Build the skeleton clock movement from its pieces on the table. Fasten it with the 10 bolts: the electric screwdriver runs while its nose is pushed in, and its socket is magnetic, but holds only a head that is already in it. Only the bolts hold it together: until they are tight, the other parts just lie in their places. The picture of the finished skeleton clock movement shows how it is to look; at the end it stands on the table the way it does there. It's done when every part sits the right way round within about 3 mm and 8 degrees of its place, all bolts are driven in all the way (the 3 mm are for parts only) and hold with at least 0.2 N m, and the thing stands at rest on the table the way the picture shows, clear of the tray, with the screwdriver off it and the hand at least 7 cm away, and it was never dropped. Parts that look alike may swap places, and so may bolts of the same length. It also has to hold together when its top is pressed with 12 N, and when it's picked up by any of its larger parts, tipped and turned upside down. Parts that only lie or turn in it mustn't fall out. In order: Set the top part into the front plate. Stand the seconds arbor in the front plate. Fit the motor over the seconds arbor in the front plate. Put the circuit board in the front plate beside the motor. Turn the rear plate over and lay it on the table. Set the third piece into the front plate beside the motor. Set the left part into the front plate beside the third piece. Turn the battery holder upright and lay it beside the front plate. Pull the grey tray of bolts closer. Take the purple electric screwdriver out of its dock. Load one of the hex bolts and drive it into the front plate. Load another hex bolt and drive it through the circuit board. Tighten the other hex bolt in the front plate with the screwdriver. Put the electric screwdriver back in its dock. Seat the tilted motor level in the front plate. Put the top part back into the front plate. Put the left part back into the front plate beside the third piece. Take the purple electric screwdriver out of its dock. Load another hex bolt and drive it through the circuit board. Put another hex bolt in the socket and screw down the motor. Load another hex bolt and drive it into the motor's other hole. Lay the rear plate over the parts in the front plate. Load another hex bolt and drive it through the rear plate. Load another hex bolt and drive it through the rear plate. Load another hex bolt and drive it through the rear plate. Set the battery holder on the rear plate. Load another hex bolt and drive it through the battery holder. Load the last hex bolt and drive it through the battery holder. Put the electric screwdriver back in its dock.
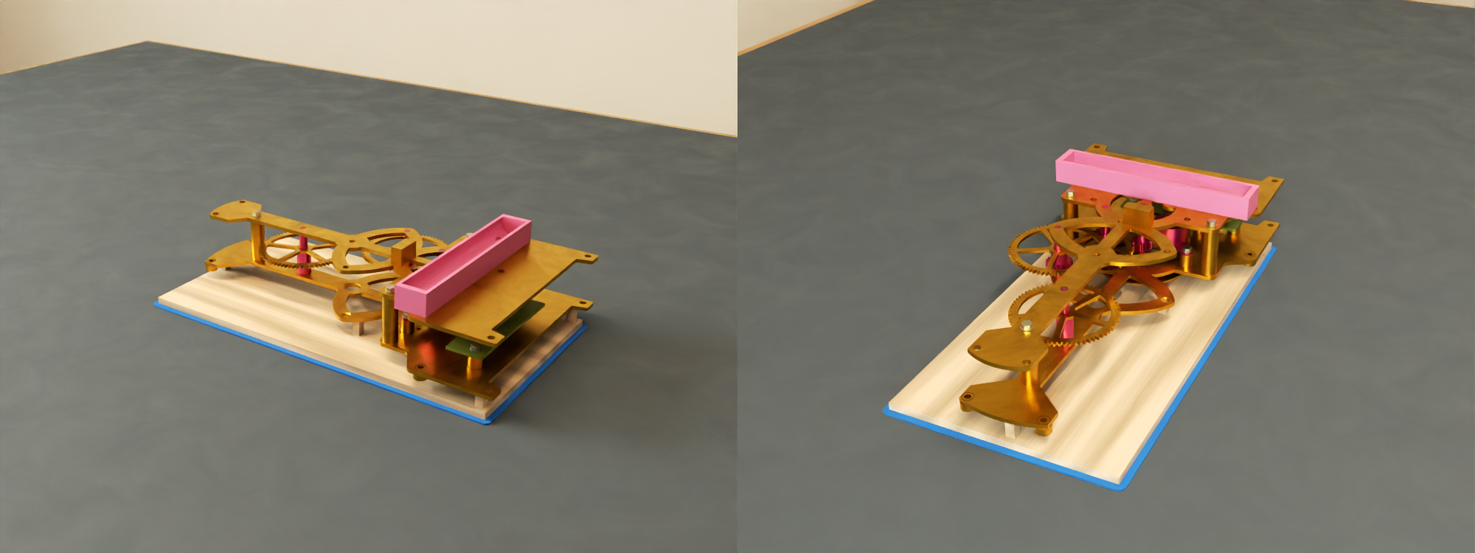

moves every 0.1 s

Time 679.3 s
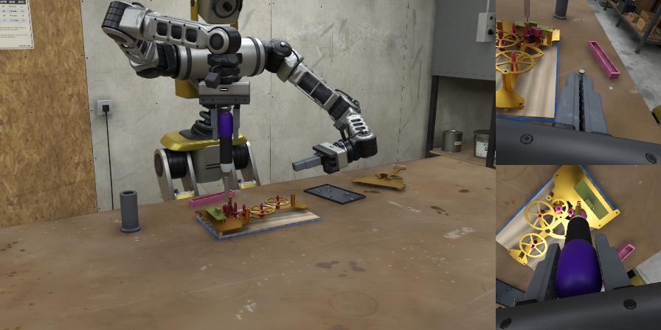C514 R487560537500600501400500503035e425495570 L530589582407521468468500595002e579566671

R499493500
R499496500
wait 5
R500498500
hold
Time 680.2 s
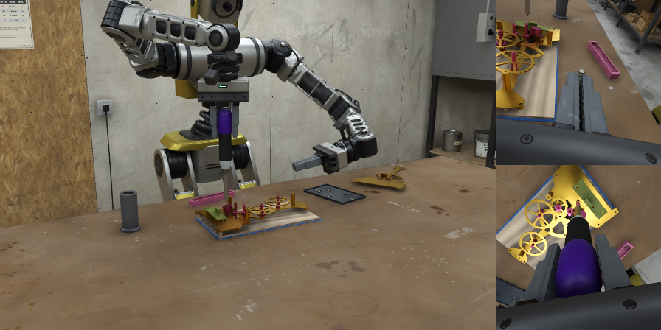C514 R487559537500600501400500503035e424494571 L530589582407521468468500595002e579566671

hold
R500499500
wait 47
R500496500500499500500 L506498502501500500500
R500490499500497500500 L518494508502498499500
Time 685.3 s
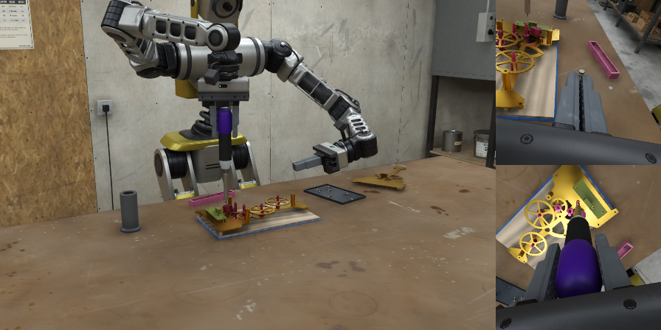C514 R487559536500600501400500502035e424494571 L531589583407521469468499595002e579565671

R500485498500495500500 L527487514506494497500e519483522
R501487498500493500500 L528479519513488493500
R500492497500491500500 L527472522518483489500
R499497495500490500500 L527470524521480487500
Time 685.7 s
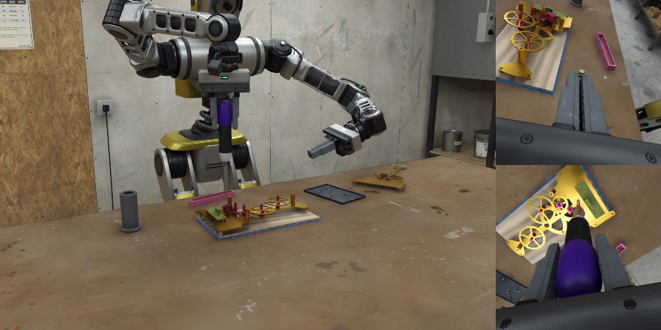C514 R487554535500600502400500492035e425493571 L543581590417536459452488587002e589554685

R498499494500489500500 L527470525522479487500
R498500494500488500500 L527471526522479488500
R499500495500489500500 L528470526521478488500
R500500495500489500500 L530468525518476488500
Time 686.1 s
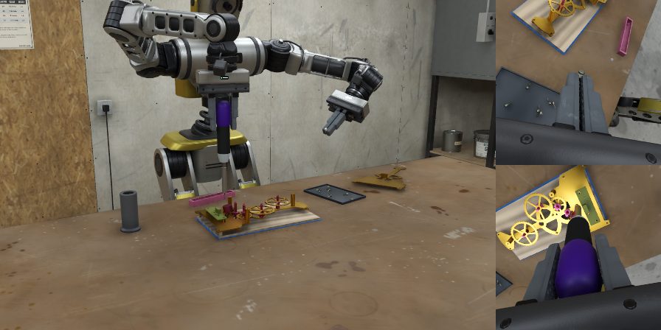C514 R486554533500600502403500475035e426495570 L555567601441565452424476560002e596535700

R500499494499489500500 L530467524515473489500
R499500494499489500500 L530466524513471489500
R499502495500490500500 L529466525511471489500
R499505496501492500500 L528468525510472489500
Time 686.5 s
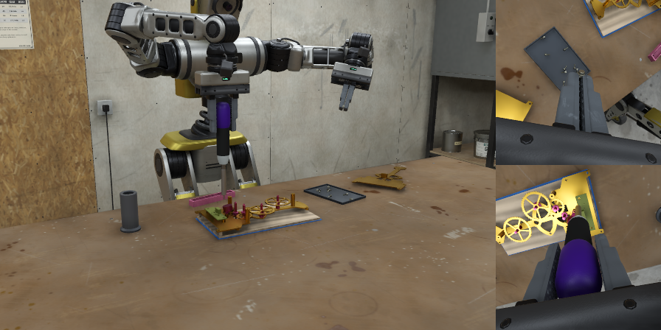C514 R486555530499600501409500460035e427496570 L568553612476582448403483519002e596524709

R499508496500493500500 L525471524510474490500
R499509497500495500500 L522474522509477492500
R500509498500497500500 L517479518507482493500
R500510498e502501500 L512486513505487495500
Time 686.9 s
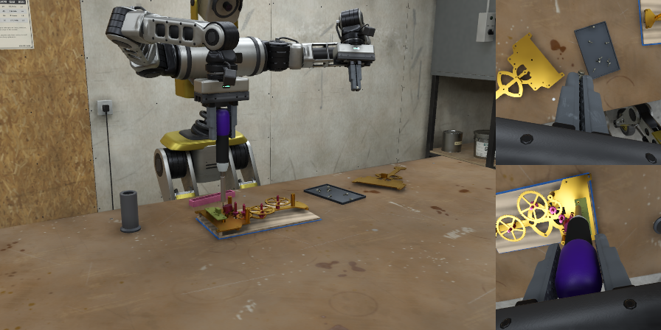C514 R486559529499600502412500452035e427498569 L578541622504589455401496483002e596520710

R500508499500499500500 L508491508503492497500
R500503500 L504496504502496499500
hold
hold
